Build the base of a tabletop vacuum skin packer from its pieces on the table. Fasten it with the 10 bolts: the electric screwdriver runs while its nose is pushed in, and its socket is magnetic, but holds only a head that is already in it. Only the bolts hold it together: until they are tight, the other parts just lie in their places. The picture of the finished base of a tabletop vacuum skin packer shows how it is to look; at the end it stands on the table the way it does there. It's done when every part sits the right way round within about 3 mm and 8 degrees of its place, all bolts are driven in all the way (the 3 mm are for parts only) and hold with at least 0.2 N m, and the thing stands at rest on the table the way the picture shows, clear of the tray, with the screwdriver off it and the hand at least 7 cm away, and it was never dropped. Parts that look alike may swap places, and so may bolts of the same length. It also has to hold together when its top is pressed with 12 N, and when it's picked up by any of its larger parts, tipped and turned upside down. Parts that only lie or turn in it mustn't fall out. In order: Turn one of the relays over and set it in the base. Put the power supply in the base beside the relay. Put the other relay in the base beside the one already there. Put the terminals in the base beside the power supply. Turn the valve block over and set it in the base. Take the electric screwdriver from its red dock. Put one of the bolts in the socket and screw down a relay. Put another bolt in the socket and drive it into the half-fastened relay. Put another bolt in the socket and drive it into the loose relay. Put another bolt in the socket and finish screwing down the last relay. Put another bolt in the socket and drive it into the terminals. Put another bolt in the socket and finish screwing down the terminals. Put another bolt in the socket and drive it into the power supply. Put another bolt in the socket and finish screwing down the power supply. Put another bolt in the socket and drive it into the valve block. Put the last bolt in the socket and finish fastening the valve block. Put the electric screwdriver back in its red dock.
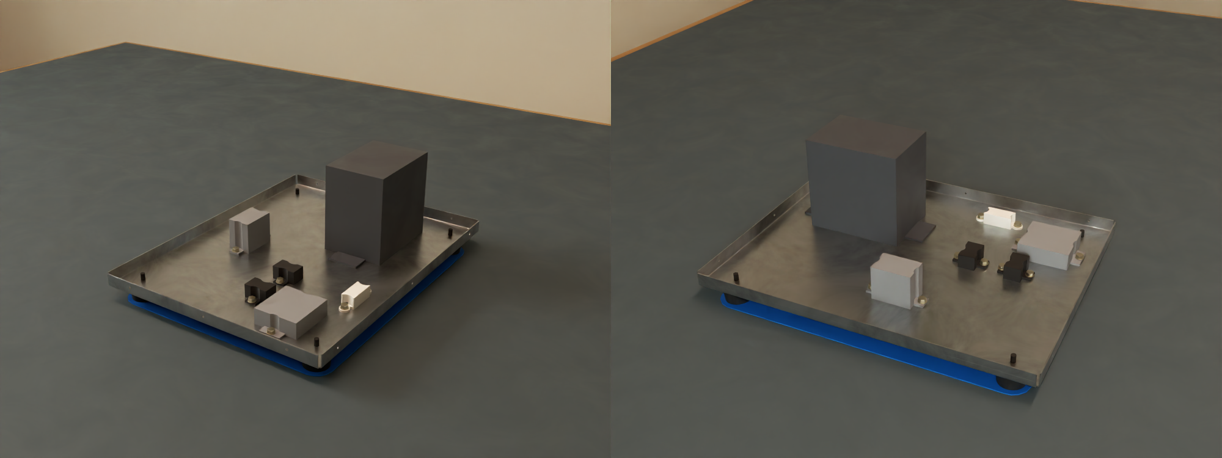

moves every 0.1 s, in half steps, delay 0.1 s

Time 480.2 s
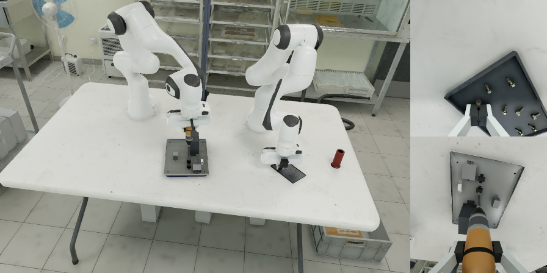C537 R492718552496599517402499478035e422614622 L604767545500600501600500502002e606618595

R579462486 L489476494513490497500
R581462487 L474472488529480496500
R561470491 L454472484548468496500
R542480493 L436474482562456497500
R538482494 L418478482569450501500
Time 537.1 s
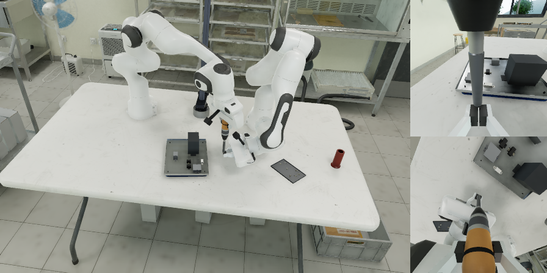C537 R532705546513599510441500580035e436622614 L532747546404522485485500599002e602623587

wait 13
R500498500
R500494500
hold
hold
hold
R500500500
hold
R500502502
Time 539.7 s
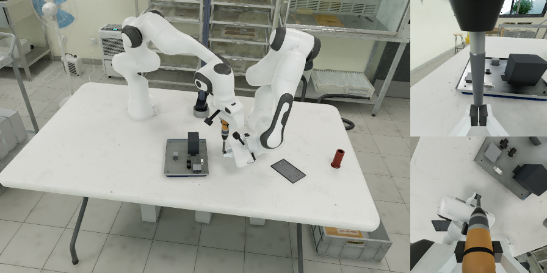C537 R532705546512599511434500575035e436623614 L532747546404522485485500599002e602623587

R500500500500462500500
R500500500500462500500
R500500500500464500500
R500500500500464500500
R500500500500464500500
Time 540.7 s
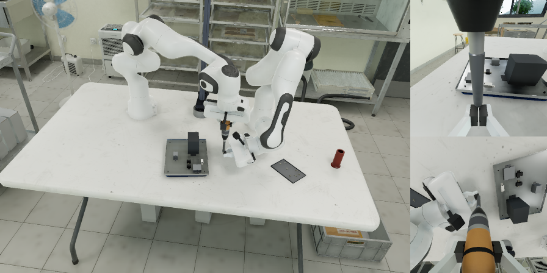C537 R532705546501599516401499513035e437628608 L532747546404522485485500599002e602623587

R500500500500464500500
R500500500500462500500
R500500500500462500500
R500500502500472500500
R500500500500488500500
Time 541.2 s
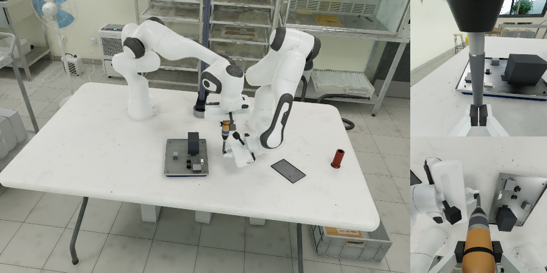C537 R532705546496599516402499479035e438630606 L532747546404522485485500599002e602623587

R500500500
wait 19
R500498500
R500496500
R500494500
hold
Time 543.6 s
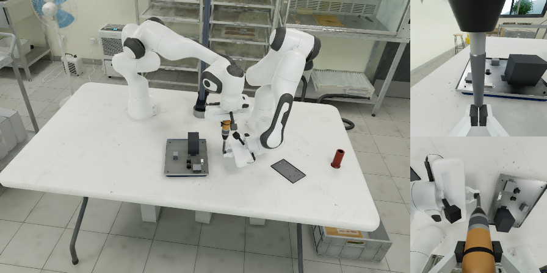C537 R532704546496599516402499479035e438630606 L532746546404522485485500599002e602623587

hold
R500500500
hold
R500500500
R500500500
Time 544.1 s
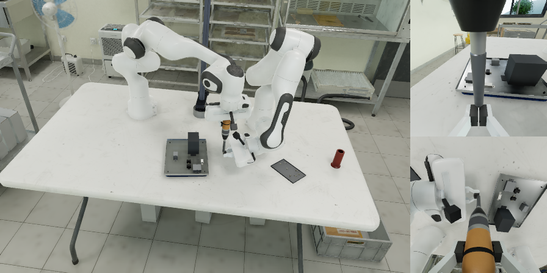C537 R532705546496599516402499479035e438630606 L532747546404522485485500599002e603623587

R500502500
R500502500500506500500
R500502500500520500500
R500502500500532500500
R500500500500536500500
R500500500500538500500
R500500500500538500500
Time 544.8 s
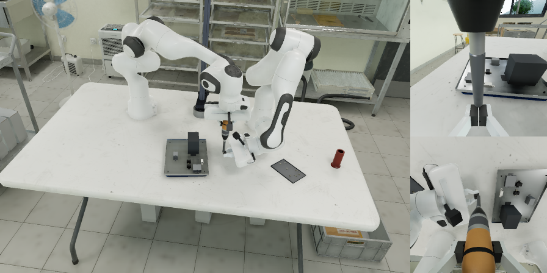C537 R532705546500599516400499503035e437628608 L532747546404522485485500599002e602623587

R500500500500536500500
R500500498500536500500
R500500498500538500500
R500500500500538500500
R500500500500536500500
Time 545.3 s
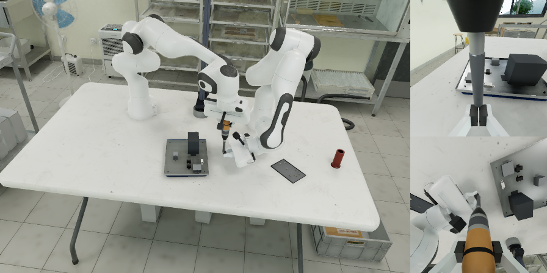C537 R532705546506599515408499539035e436626610 L532747546404522485485500599002e602623587

R500498500500536500500
R500500500500536500500
R500500500500536500500
R500500500500538500500
R500500500500538500500
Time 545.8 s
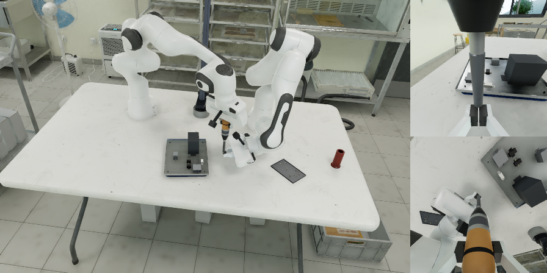C537 R532705546511599512427500568035e436623613 L532747546404522485485500599002e602623587

R500498500500530500500
R500498500500516500500
R500500500
R500500500
hold
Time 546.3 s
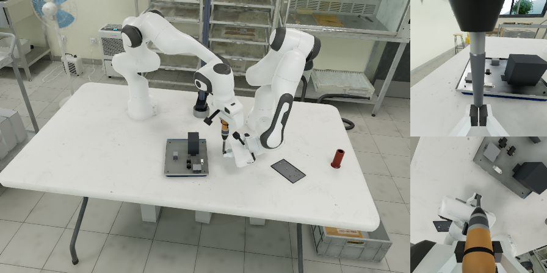C537 R532705546513599510441500581035e436622614 L532747546404522485485500599002e602623587

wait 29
R500498500
R500496500
R500494500
hold
hold
hold
hold
hold
hold
R500494500
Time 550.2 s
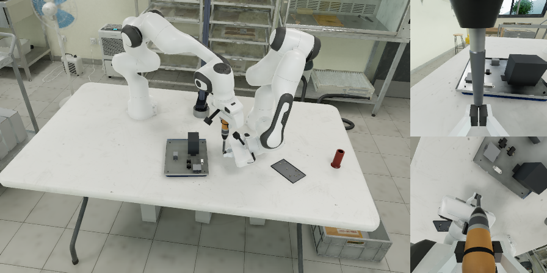C537 R532704546513599510441500580035e436622614 L532746546404522485485500599002e602623587

R500486500
R500480500
R500480500
R500486500
R500492498
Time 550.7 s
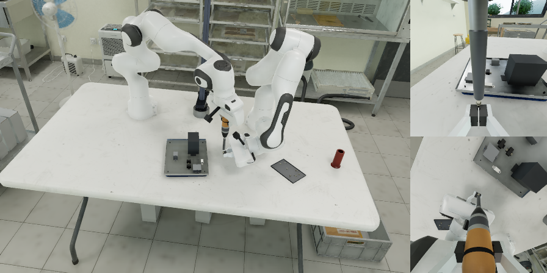C537 R532700546513599510441500580035e436621615 L532746546404522485485500599002e603623587

hold
hold
hold
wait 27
R500502502
R498506502
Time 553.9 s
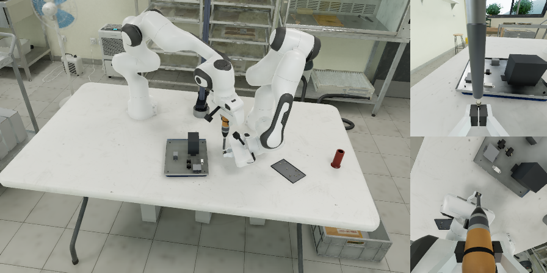C537 R532701546513599510441500580035e436621615 L532746546404522485485500599002e602623587

R498510500
R498510500
R500510500
R502506500
R500504500
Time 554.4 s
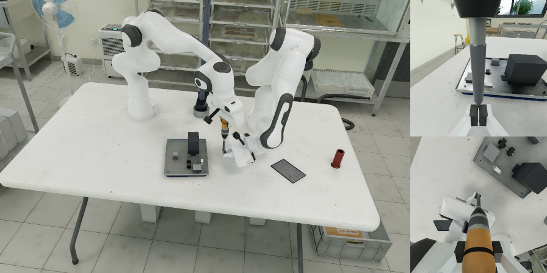C537 R532704546513599510441500580035e436622615 L532746546404522485485500599002e602623587

hold
R500500500
R500502500
hold
R500502500500498500500
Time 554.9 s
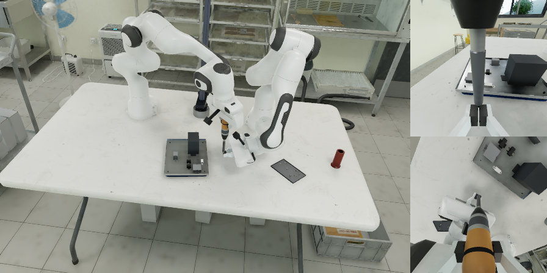C537 R532704546513599510441500580035e436622614 L532746546404522485485500599002e602623587

R500500500500486500500
R500500500500470500500
R500500500500464500500
R500502500500464500500
R500502500500462500500
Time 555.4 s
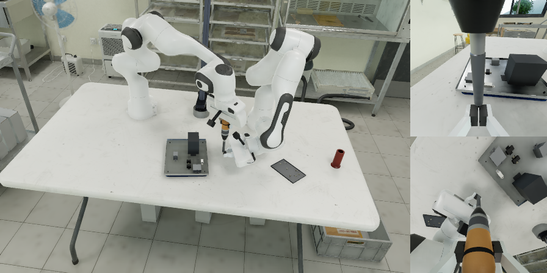C537 R532705546510599513422499563035e436624612 L532747546404522485485500599002e602623587

R500502500500462500500
R500502500500464498500
R498500500500464498500
R500500502500462500500
R500500502500462500500
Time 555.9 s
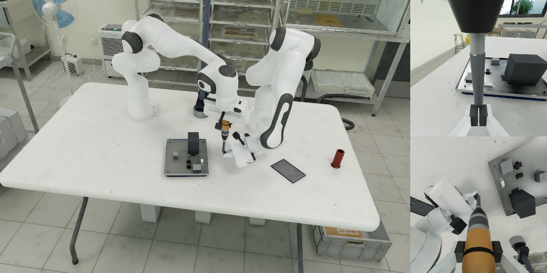C537 R532705546504599516405499531035e436626609 L532747546404522485485500599002e602623587

R500500500500464500500
R500500500500464500500
R500500500500464500500
R500500500500462500500
R500500500500462500500
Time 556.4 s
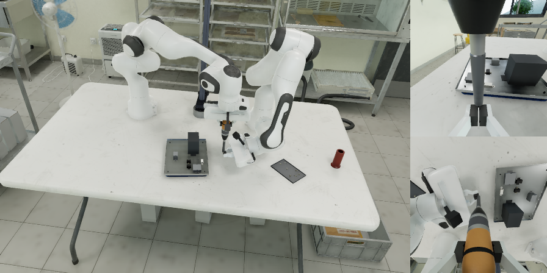C537 R532705546498599516400499495035e437629607 L532747546404522485485500599002e602623587

R500500500500466500500
R500498500500478500500
hold
hold
hold
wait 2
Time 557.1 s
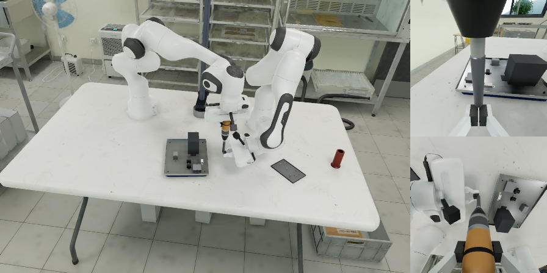C537 R532705546496599516402499479035e438630606 L532746546404522485485500599002e603623587

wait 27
R500496500
hold
hold
hold
hold
hold
hold
L500502500500500500514
L500502500500500500511
hold
hold
hold
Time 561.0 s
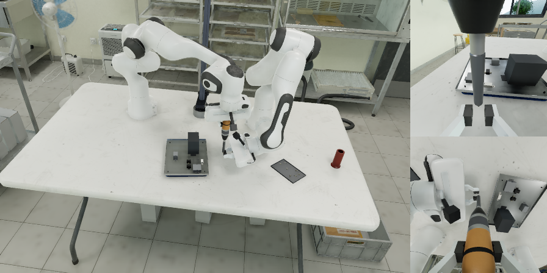C537 R532705546496599516402499479035e438630606 L532747546404522485485500599015e603623587

hold
hold
hold
hold
hold
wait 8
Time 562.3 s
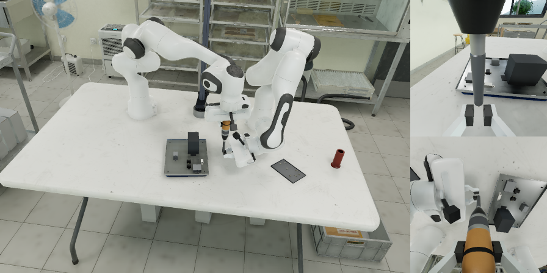C537 R532705546496599516402499479035e438630606 L532747546404522485485500599013e603623587

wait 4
R500494500 L502498500
R498490500 L508498500
R488486499 L518496500500500498500
R472488496 L531496500501500496503
R448498493 L544498495499502485500
R424512492 L553502489498504473497
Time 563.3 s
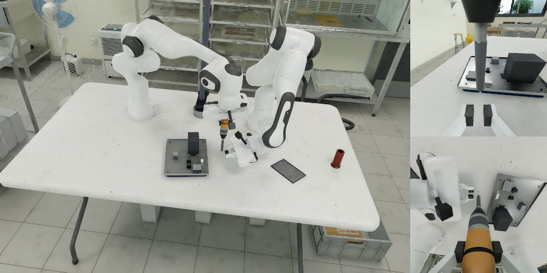C537 R528703546496599516402499479035e434626608 L537746546404525486485500599013e603621590

R408522491 L555504481488510461500
R402526489 L554508479479516453500
R401528487 L545508479469524453500
R404528490 L537508481462530457500
R422532492 L532508486457536464500
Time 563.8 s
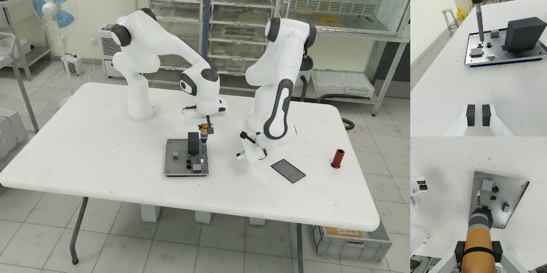C537 R503710543496599516402500478035e423618615 L551748541418556490503521598010e597614599

R442534494 L529506490456540468500
R464530498 L529506490458544468500
R482522500 L527506489460546469500
R494512501 L529506490459550471500
R498506500 L528506492459552473500
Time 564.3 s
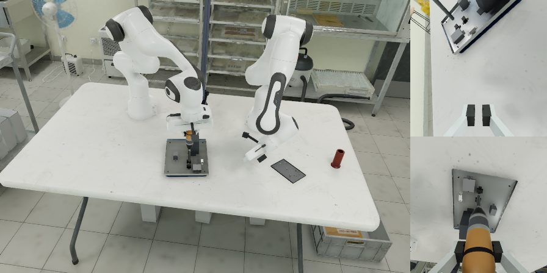C537 R491718542496599516402499479035e420618615 L559750538433574494549550572010e594613601

L530506494458554475500
L531506496460556475500
L534506495464558476500
L534504495467560474500
L534504495467562474500
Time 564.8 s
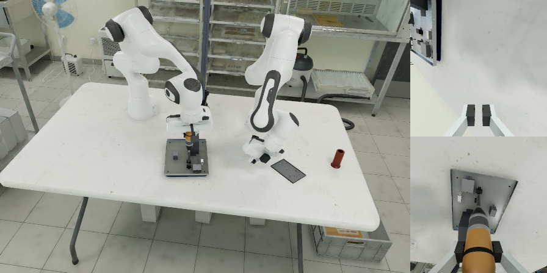C537 R491718542496599516402499479035e420618615 L567751537449586496585551514010e594612602

L534504495469566475500
L537506498472568476500
L537506500477570475500
L540506502479572473500
L540504504483574474500
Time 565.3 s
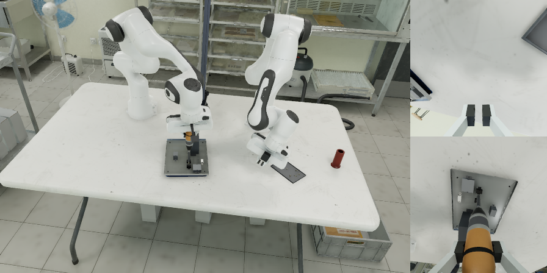C537 R491718542496599516402499478035e420618615 L577752536468595498580526446010e594612603

L540504504485576476500
L538504504487578477500
L537506508490578479500
L537504508494578482500
L537506508495578485500
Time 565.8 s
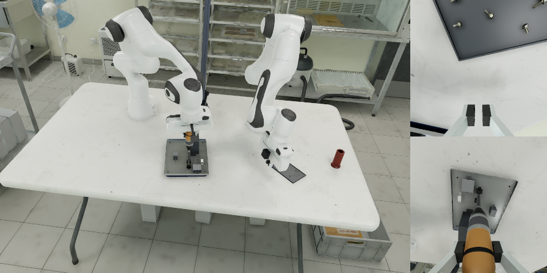C537 R491718542496599516402499478035e420618615 L588754537489599501524504403010e595611604

L537506508494576489500
L535506509496574491500
L535504509495572493500
L532502511497570495500
L530502511498568498500
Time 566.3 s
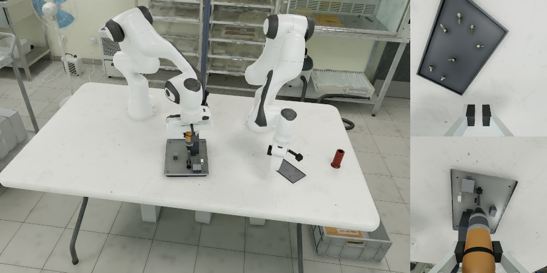C537 R491718542496599516402499478035e420618615 L598755540499600501453500412010e598611604

L527502510500564500500
L526504512500562500500
L526504512500560500500
L526504514500556500500
L524502511500554500500
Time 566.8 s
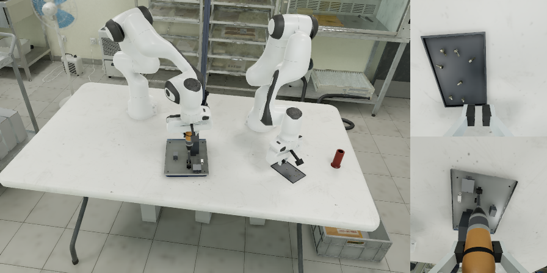C537 R491718542496599516402499478035e420618615 L605756543500600500411500455010e603611605

L522502511500554500500
L520504510500550500500
L518506512500546500500
L518508512500542500500
L516510510500540500500
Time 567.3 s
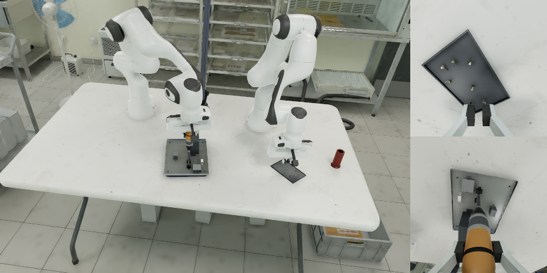C537 R491718542496599516402499478035e420618615 L611757546500600500400500502010e608612606

L513514507502534500500
L509516504500526500500
L505516503500514500500
L503510503
L500506502500500500500
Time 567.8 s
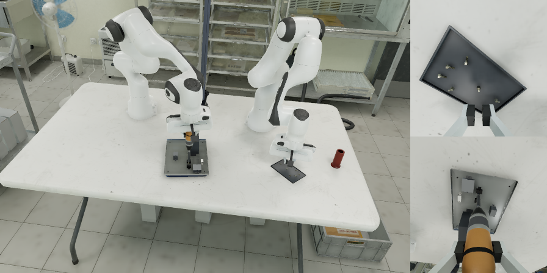C537 R491718542496599516402499478035e420618615 L613761547500600501403500526010e611614604

L500502500
hold
hold
hold
hold
hold
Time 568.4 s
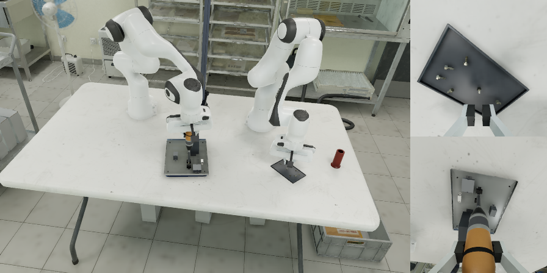C537 R491718542496599516402499478035e420618615 L614761548500600500403500526010e611614603

hold
hold
hold
hold
hold
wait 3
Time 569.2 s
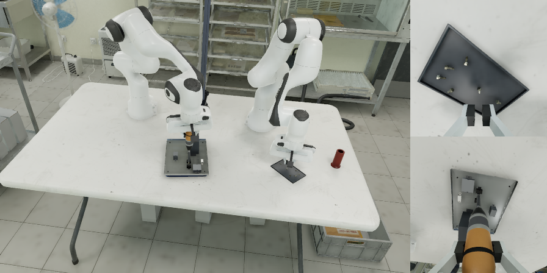C537 R491718542496599516402499478035e420618615 L614761548500600500403500526010e611614603

hold
hold
hold
hold
hold
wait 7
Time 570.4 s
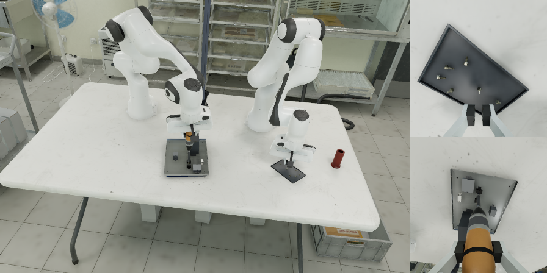C537 R491718542496599516402499478035e420618615 L614761548500600500403500526010e611614603

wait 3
R500502502
R500506502
R498508502
R500506500
R500506500
R500508500
